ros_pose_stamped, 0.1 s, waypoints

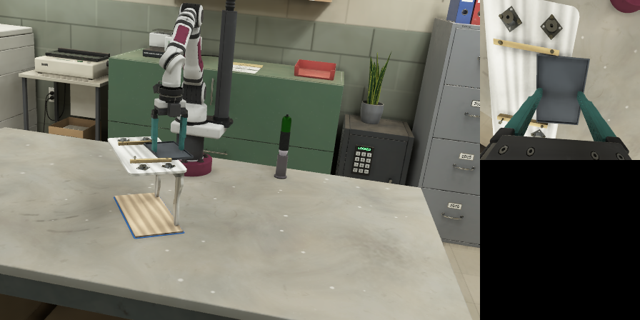R 394 40 206, 0 0 -100, -63 78 0, 71. Camera 1778 473 669, -94 -15 -32, -19 98 9
pose: {position: {x: 0.3935, y: 0.0405, z: 0.2056}, orientation: {x: 0.332, y: -0.943, z: 0.001, w: 0.001}}
gripper: {position: 0.0706}

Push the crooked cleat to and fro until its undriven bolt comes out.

pose: {position: {x: 0.3949, y: 0.0404, z: 0.2056}, orientation: {x: 0.331, y: -0.944, z: -0.002, w: 0.001}}
gripper: {position: 0.0800}
